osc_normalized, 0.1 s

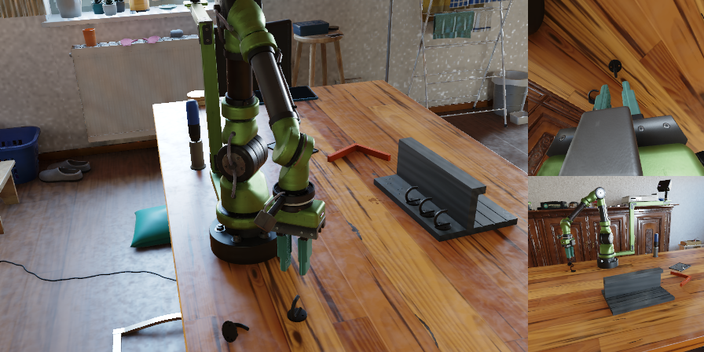R 37 -275 882, 0 0 -100, 81 -58 0, 24. Camera -171 -1057 1447, 18 88 -44, 97 -22 -4

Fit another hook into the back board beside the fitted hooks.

[-0.002, 0.003, -0.012, 0.000, 0.000, 0.000, 0.49]
